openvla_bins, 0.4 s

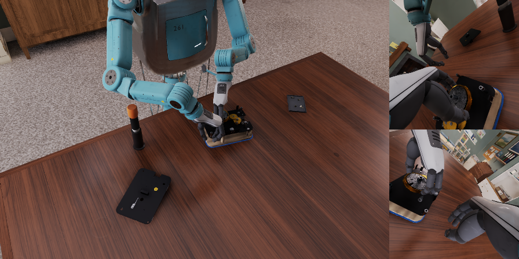R 55 29 1109, -2 73 68, 100 1 3, 17, tips 15 31 125, 24 63 126, 7 63 125. L 100 -62 1230, 7 70 71, 14 -71 69, 60, tips 15 -7 125, 21 -82 125, 4 -83 125. Base. Camera 1698, 0 -70 -72

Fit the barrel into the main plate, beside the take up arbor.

128 128 128 128 128 128 45 128 128 128 128 128 128 128 128 128 127 137 137 128 128 128 121 128 128 128 128 128 128 128 128 128 128 128 128
